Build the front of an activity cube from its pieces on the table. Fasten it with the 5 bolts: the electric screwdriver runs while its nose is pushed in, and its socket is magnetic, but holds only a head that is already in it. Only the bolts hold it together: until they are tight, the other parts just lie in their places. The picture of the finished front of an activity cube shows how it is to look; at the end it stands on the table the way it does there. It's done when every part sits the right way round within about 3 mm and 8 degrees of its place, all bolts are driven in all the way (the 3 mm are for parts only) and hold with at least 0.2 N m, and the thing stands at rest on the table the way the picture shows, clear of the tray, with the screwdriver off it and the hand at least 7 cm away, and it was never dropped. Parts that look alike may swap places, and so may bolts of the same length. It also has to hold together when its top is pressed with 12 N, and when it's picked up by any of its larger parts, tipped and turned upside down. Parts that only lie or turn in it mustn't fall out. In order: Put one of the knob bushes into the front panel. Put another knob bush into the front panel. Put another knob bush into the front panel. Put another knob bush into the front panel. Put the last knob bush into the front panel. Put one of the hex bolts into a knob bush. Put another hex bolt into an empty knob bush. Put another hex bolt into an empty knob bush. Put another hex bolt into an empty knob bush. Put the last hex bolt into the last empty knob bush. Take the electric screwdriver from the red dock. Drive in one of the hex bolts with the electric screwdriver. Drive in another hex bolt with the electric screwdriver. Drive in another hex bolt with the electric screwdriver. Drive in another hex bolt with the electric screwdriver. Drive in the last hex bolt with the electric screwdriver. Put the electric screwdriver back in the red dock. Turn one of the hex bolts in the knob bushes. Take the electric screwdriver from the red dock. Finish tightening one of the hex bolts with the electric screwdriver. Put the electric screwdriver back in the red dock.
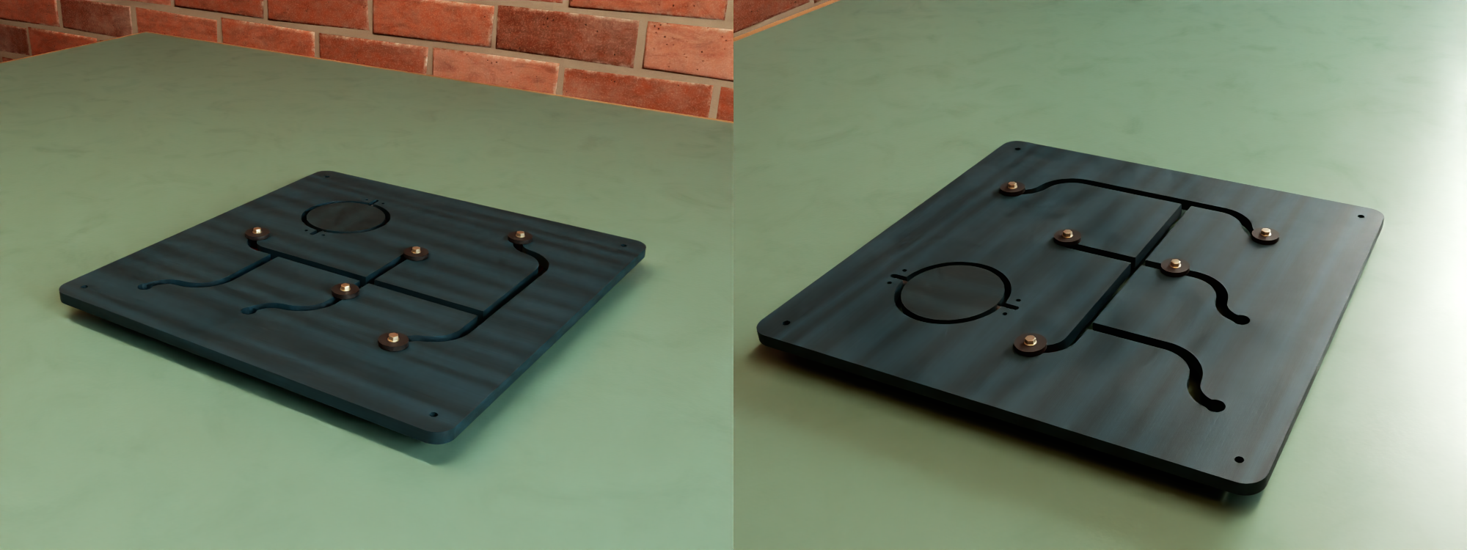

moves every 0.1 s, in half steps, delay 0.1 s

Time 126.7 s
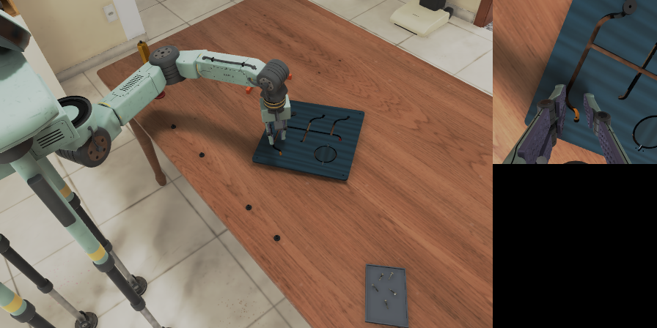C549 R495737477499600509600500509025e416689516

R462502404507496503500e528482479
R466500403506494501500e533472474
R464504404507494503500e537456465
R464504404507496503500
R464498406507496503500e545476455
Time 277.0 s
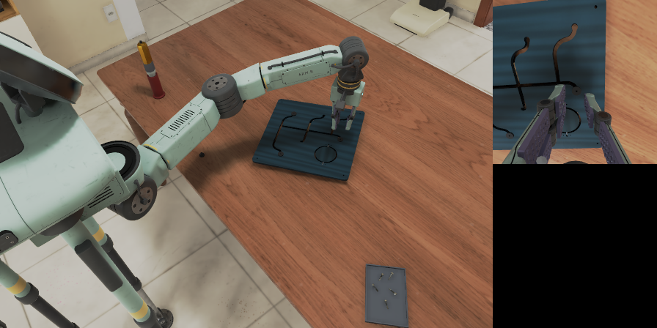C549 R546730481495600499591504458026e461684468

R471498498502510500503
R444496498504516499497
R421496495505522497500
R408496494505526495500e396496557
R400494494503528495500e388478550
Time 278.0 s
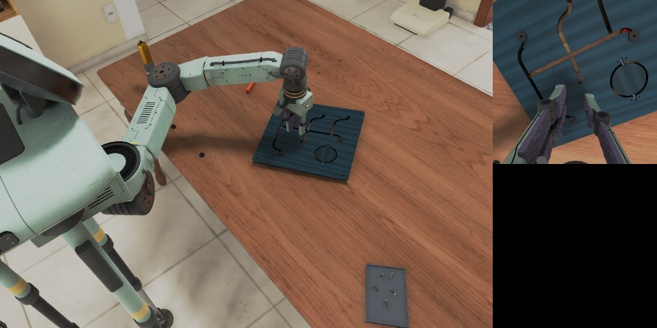C549 R509729479503600508569504427025e419684487

R393494500501530496500
R395494499501530496500
R395494499503530495500
R397494499503530495500e384520477
R397496499501530496500
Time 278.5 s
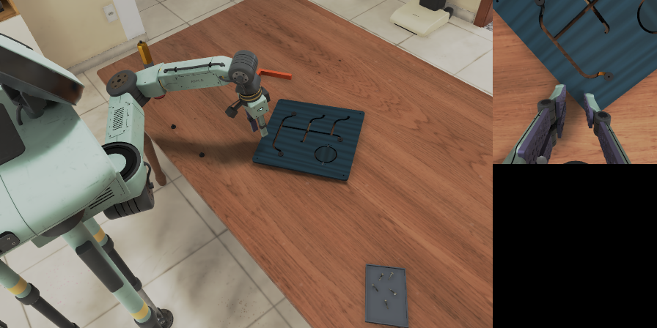C549 R481727479511599509546503411025e388688487

R395496499499532494500
R397496499499530494500e388536450
R401494498501530494500
R399496498501530494500e389510427
R402506500499528494500e395508419
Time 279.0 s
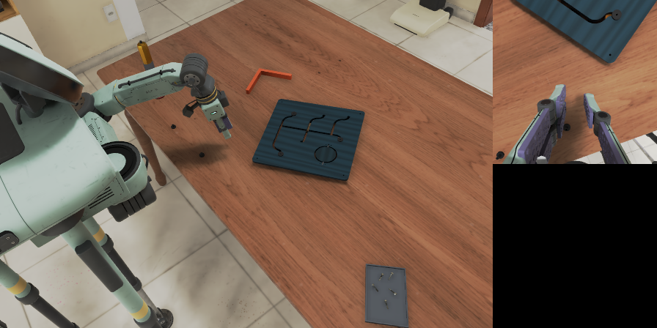C549 R454725478520598506520502402025e357697475

R408520501499528496500
R427538502499524496500
R448556504498516498500
R466564504498508498500e473546453
R484560502500504500500
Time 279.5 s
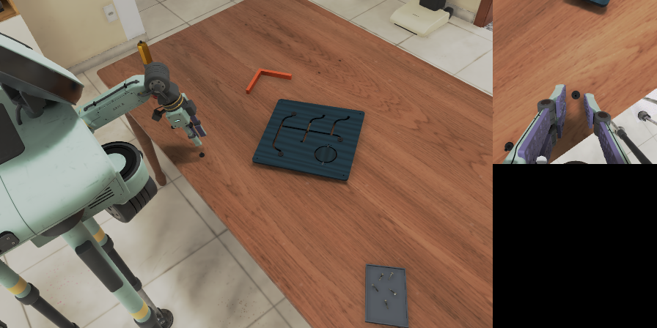C549 R432735479526597500497500400025e335710453

R496542499
R500520498
hold
hold
hold
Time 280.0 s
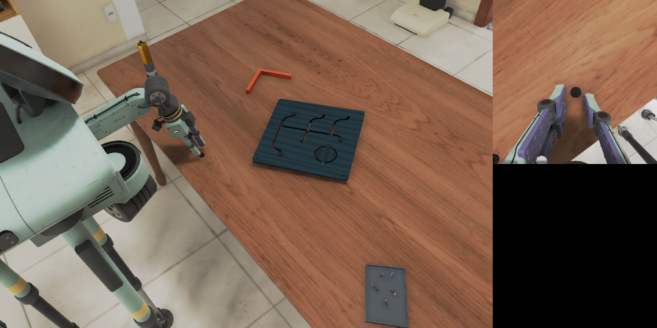C549 R430742479526597500496501400025e334713450

hold
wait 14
R500502500500500500490
R498510500
R496518499
R498522498
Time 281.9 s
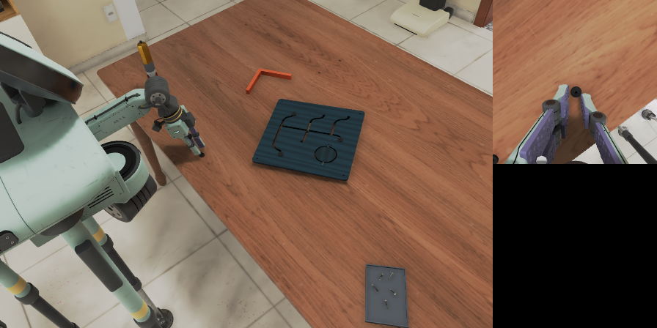C549 R430744479526597500496501400015e334714450

R500520498
R500512500
R498504500500500500485
hold
R500500500
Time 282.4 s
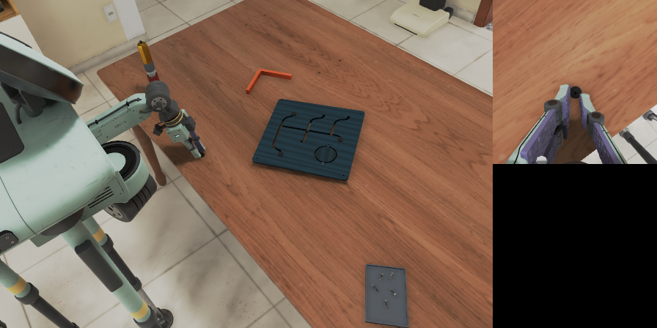C549 R430747478526597500496501400009e334716448

hold
hold
hold
R500500500
hold
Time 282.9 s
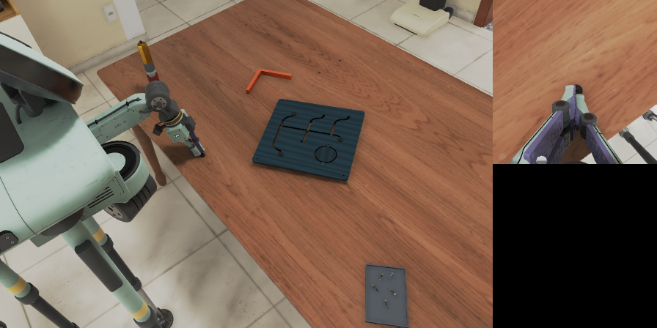C549 R430747478526597500496501400000e334716448

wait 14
R500500500500500500524
R500494500
R498486500
R498480500
R498478500
